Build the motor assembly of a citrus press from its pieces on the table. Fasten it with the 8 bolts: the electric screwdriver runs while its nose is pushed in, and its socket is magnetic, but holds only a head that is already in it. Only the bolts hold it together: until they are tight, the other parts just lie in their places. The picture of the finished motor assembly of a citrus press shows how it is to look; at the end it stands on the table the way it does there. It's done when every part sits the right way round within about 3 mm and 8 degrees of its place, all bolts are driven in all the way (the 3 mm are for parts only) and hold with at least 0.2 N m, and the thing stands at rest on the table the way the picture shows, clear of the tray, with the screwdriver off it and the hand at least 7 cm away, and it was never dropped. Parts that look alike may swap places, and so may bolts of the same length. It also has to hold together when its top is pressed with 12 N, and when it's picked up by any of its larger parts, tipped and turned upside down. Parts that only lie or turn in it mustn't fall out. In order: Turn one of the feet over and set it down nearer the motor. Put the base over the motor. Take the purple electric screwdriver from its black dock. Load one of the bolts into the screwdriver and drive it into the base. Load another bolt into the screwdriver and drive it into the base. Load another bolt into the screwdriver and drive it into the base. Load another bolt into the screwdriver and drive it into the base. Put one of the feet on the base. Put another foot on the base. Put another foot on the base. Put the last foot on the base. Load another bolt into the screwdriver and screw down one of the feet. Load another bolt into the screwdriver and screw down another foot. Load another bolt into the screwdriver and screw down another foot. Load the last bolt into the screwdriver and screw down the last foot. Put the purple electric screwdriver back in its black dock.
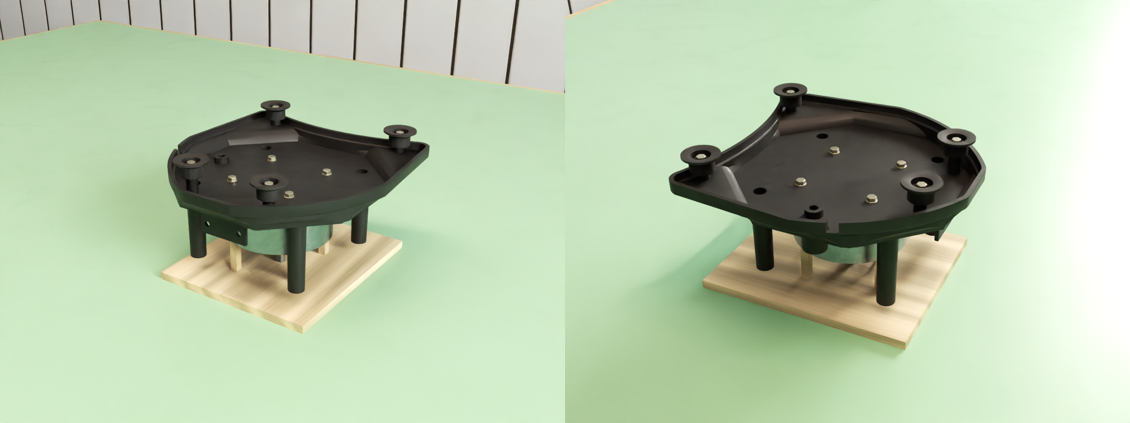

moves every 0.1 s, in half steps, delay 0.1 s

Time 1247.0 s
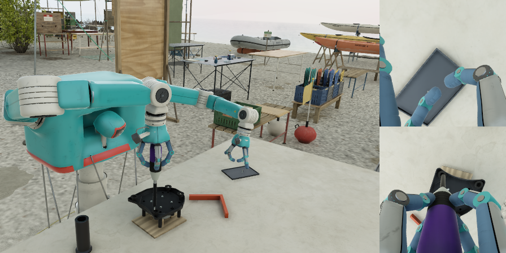C519 R478603470501600499474501597028t500478620i520500619m500519619r479500620e415546434 L562652587487598488402485487011t500512611i593500611m500488611r404500609e520594646

Ri466496474m499469478r535496474 L537540545511578474500i503500497
Ri466496474m499469478r535496474 L528538535511564482500
Ri466496474m499469478r535496474 L517528522509544489500
Ri466496474m499469478r535496474 L510514512506524494500
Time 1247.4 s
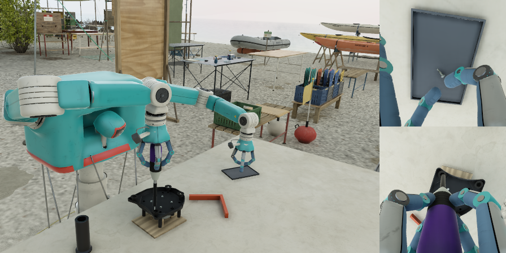C519 R478603470501600499474501597028t500478620i520500619m500519619r479500620e415546434 L569660594498600498404498529011t500512611i593500612m500488611r404500609e519595646

Ri466496474m499469478r535496474
Ri466496474m499469478r535496474
Ri466496474m499469478r535496474
Ri466496474m499469478r535496474
Ri466496474m499469478r535496474 L498496501
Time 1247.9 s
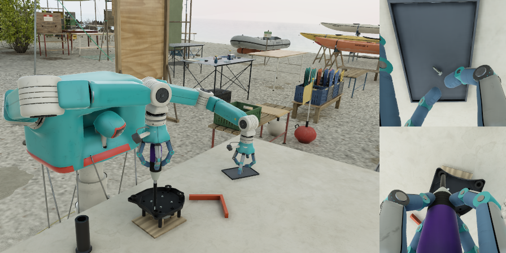C519 R478603470501600499474501597028t500478620i520500619m500519619r479500620e415546434 L570662595499600500407499536011t500512611i593500611m500488611r404500609e520595646

Ri466496474m499469478r535496474
Ri466496474m499469478r535496474
Ri466496474m499469478r535496474
Ri466496474m499469478r535496474
Ri466496474m499469478r535496474
Ri466496474m499469478r535496474
Ri466496474m499469478r535496474
Ri466496474m499469478r535496474
Ri466496474m499469478r535496474
Ri466496474m499469478r535496474
Ri466496474m499469478r535496474
Ri466496474m499469478r535496474
